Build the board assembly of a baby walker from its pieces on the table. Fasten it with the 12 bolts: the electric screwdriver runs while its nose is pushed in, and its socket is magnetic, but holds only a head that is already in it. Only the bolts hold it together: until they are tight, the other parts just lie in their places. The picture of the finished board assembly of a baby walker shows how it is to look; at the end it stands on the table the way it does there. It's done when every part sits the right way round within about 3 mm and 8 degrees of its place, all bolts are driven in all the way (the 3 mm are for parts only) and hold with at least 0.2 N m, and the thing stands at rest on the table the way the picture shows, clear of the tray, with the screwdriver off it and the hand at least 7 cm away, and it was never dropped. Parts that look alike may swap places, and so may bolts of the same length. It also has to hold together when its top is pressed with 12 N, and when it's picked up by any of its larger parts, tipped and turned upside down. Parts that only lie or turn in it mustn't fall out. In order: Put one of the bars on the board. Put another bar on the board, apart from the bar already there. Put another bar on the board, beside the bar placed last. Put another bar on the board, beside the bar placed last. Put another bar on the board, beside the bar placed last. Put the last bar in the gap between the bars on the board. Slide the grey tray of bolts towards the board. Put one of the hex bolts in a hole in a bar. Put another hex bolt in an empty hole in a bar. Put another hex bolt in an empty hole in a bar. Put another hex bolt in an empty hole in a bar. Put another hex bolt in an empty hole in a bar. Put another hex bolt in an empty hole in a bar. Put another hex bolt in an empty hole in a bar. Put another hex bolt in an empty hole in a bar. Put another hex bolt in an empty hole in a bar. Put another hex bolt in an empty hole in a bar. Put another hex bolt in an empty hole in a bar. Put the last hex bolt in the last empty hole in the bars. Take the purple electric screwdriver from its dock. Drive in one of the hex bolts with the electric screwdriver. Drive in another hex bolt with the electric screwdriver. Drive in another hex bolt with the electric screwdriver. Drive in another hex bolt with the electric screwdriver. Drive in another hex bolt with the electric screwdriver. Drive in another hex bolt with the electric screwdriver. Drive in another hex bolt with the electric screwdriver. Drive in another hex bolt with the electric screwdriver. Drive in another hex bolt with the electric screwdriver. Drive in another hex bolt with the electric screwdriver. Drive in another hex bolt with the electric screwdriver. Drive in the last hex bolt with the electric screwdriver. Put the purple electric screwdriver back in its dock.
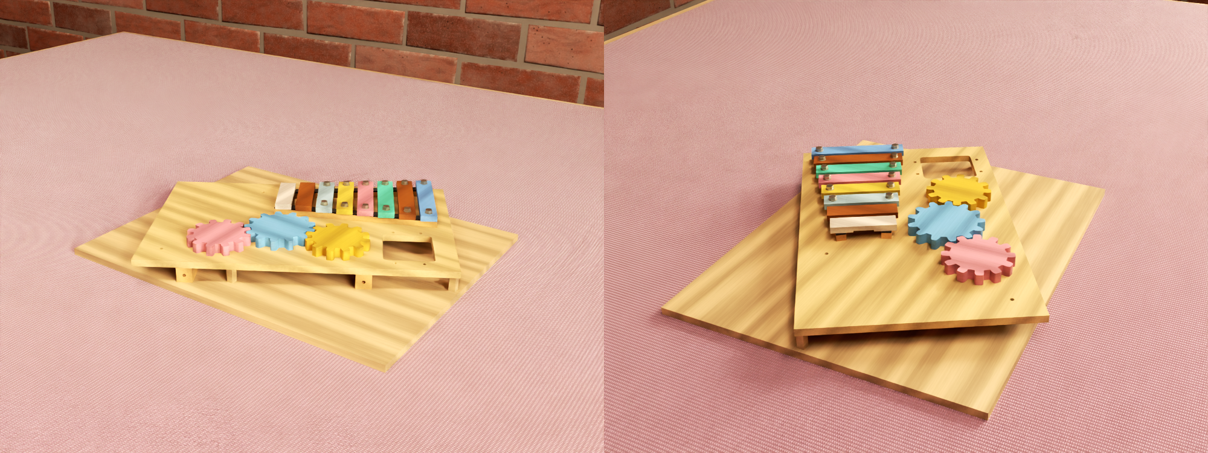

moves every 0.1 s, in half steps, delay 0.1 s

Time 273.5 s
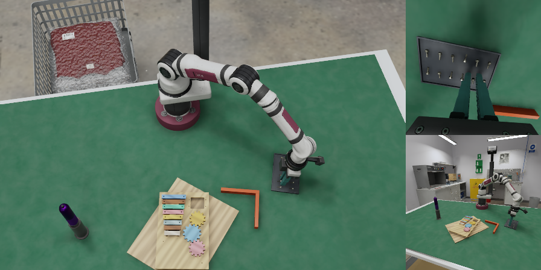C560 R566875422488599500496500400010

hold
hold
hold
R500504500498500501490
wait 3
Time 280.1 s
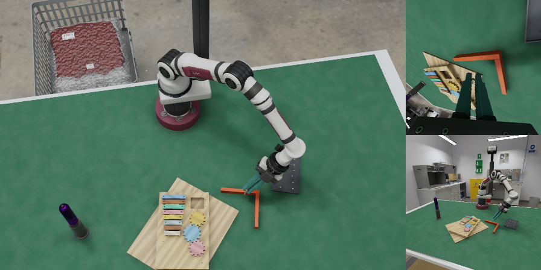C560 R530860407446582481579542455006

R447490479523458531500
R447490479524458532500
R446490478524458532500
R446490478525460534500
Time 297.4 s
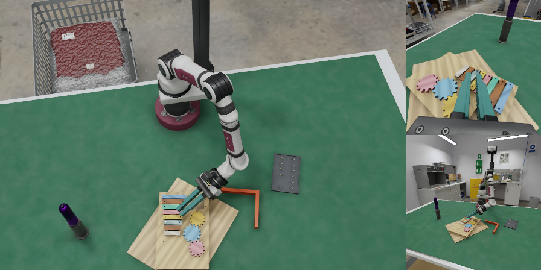C560 R479857389428549451448508585009

R598502542512520459500
R598504542512520459500
R599508544512520459500
R600510545512520459500
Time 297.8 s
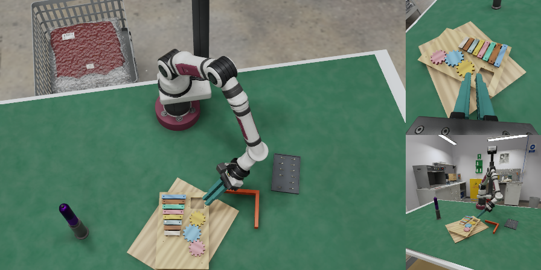C560 R500857398440572466465515592009

R602512547514520458500
R601512550514520458500
R601512550512520459500
R601514550512518459500
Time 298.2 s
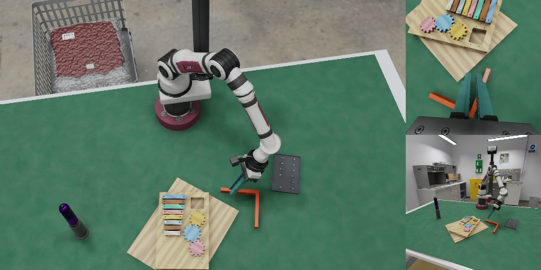C560 R522860408460589479483515597009

R600518551514518458500
R598520549514520458500
R598522549512520459500
R597524550512518459500
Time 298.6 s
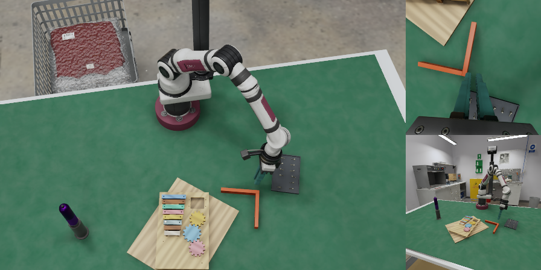C560 R544863419486599491501509600009

R586526546512516462500
R570530538509514468500
R549532526506510478500
R522530513
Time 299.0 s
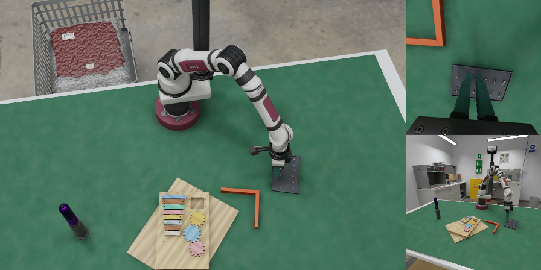C560 R561869428509600497513502599009

R506522505501502494500
R501512502
hold
hold
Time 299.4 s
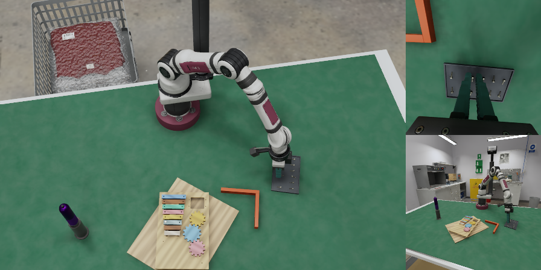C560 R562873429512599498515500599009

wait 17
R502500499
hold
R500504500
R500506500
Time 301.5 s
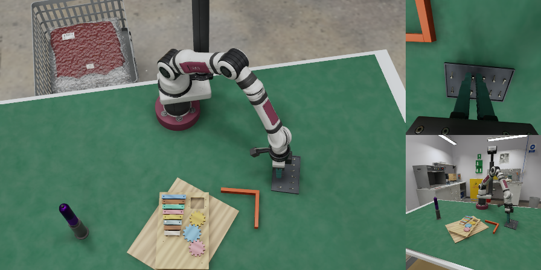C560 R562873428512599498515500599009

R500508500
R500508500
R500506500
R500504500
